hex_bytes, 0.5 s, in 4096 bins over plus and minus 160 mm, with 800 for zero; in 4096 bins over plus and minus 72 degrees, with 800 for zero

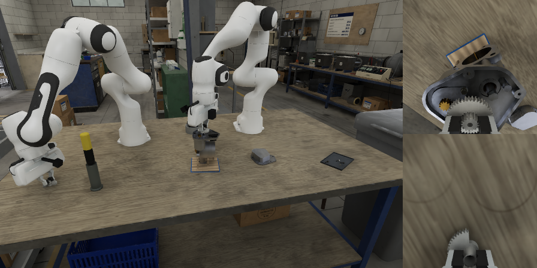R -628 539 775, 26 96 -8, -22 -2 -98, 13. L 6 364 912, 0 100 0, 48 0 88, 18. Camera 1325, 0 40 92, 100 1 0

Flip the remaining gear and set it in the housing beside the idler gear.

800800800800800800FFC80580B8B6800800800E53
